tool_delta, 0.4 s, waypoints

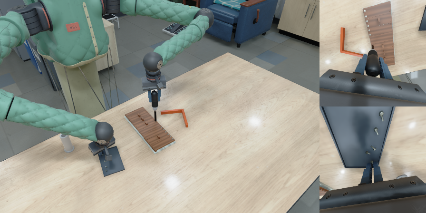R -300 915 748, -24 93 28, -76 0 -65, 7. L -44 758 948, 0 100 -1, -99 0 -14, 32. Base. Camera 1693, -2 65 76, 100 2 0

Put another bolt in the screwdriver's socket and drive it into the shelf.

R500500501500500500493 L500500503500500500468 B500500500
